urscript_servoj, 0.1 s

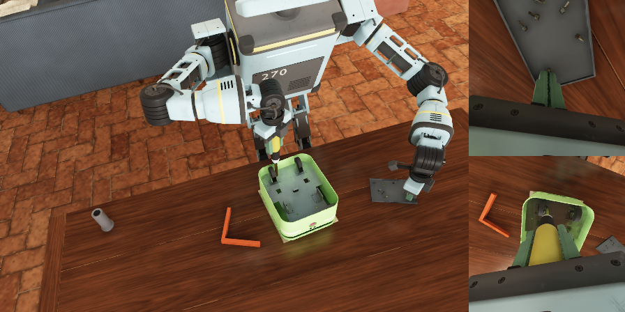R joints 126 40 -95 123 100 -87 52, 393 -141 1017, 1 0 -100, -50 87 0, 36. L joints 79 36 -67 74 64 -84 70, 563 280 775, 0 0 -100, -59 81 0, 2. Torso joints 440. Base. Camera 1095 -323 1862, -64 5 -77, 23 97 -13
servoj([2.1979, 0.6930, -1.6631, 2.1447, 1.7406, -1.5195, 0.9156]) # right
rq_move(172) # right
servoj([1.3824, 0.6354, -1.1731, 1.2988, 1.1198, -1.4740, 1.2210]) # left
rq_move(251) # left
set_torso([0.440])
set_base([0.000, 0.000, 0.0000])

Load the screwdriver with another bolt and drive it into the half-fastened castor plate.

servoj([2.1958, 0.6938, -1.6624, 2.1546, 1.7458, -1.5191, 0.9230]) # right
rq_move(196) # right
servoj([1.3821, 0.6346, -1.1737, 1.2971, 1.1195, -1.4730, 1.2202]) # left
rq_move(255) # left
